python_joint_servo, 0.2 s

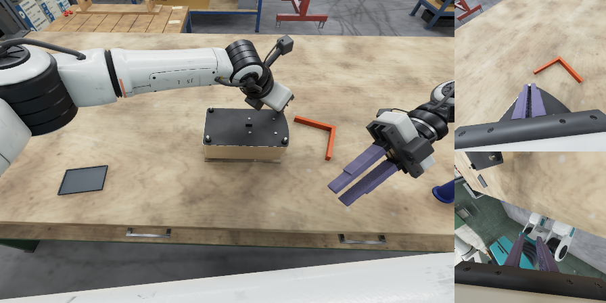R joints 83 78 -104 100 -35 84 24, 292 -252 891, -41 76 -50, -45 -65 -62, 30. L joints 87 -2 -100 70 -107 44 -151, 570 -193 870, 39 -50 -77, -79 -62 1, 6. Torso joints 316. Base. Head -5 55. Camera 142 -7 1275, 58 -5 -82, -9 -100 0
right.servo_j([1.452, 1.367, -1.817, 1.752, -0.616, 1.468, 0.426])
right.gripper.move(0.030)
left.servo_j([1.520, -0.034, -1.737, 1.218, -1.874, 0.774, -2.638])
left.gripper.move(0.006)
torso.move(0.316)
base.move(0.000, 0.000, 0.000)
head.move(-0.091, 0.953)

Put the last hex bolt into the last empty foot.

left.servo_j([1.518, -0.034, -1.738, 1.217, -1.875, 0.772, -2.638])
left.gripper.move(0.000)
